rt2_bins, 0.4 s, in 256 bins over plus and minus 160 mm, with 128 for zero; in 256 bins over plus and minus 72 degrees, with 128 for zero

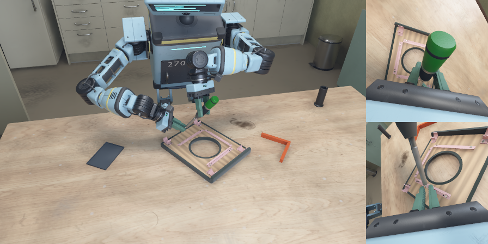R 497 -93 93, 0 76 -65, 92 -25 -29, 10. L 559 -16 204, 43 6 -90, 52 -83 20, 31. Base. Camera 1480 -264 876, -79 14 -60, 18 98 -1

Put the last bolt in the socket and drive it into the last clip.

0 140 120 139 124 112 138 255 145 126 127 129 121 114 255 128 128 128
